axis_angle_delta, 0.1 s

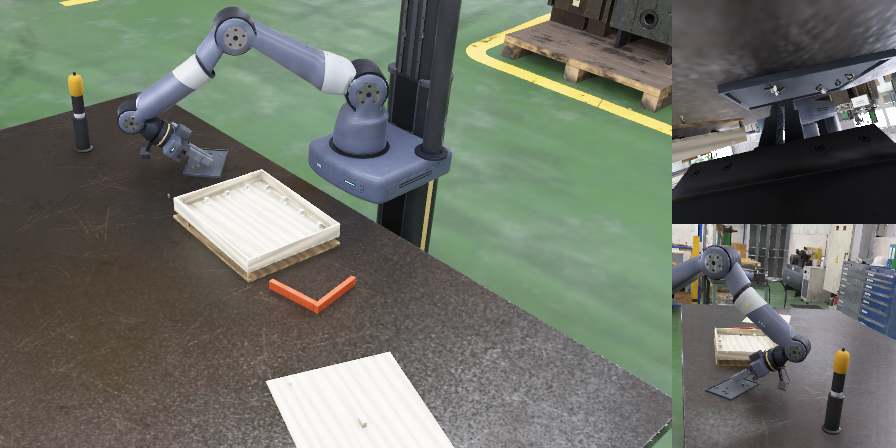R 404 -220 27, -69 44 -58, -53 -85 0, 6. Base. Camera 1514 1369 1062, -60 -59 -54, -73 68 5

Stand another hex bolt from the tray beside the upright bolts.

position: 0.5 0.2 1.0; rotation: 0.31 -0.91 0.27 5.6; gripper: 0.4
base: 0.0 0.0 0.0
